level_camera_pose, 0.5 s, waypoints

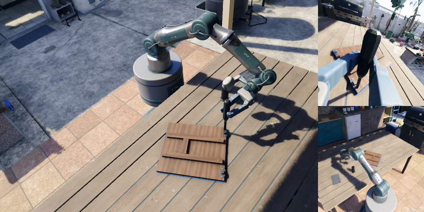R 178 851 740, -85 30 -44, -47 -1 88, 29. Base. Camera 1770, -11 72 69, 99 15 0
R544713435415530456453499588029 B500500500

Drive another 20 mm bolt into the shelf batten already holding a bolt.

R544714435416530455453499588000
